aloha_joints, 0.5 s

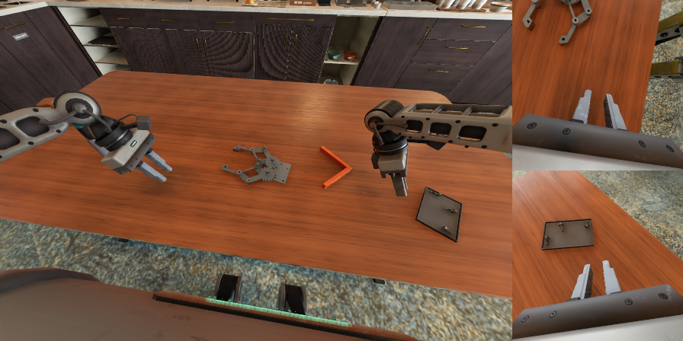R joints 89 41 -113 83 -94 107 158, 412 -345 843, -41 -52 -75, -87 47 15, 20. L joints 24 77 -31 112 -81 77 -64, 360 302 863, 0 -43 -90, -100 0 0, 24. Torso joints 372. Base. Head 8 52. Camera 114 10 1238, 61 8 -79, 14 -99 0
[0.423, 1.345, -0.542, 1.958, -1.409, 1.347, -1.124, 0.22, 1.557, 0.709, -1.972, 1.457, -1.648, 1.869, 2.760, 0.18, 0.372, 0.000, 0.000, 0.000, 0.138, 0.908]

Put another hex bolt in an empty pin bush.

[0.423, 1.345, -0.542, 1.957, -1.409, 1.348, -1.124, 0.22, 1.529, 0.832, -2.123, 1.425, -1.803, 1.958, 2.703, 0.18, 0.372, 0.000, 0.000, 0.000, 0.138, 0.907]
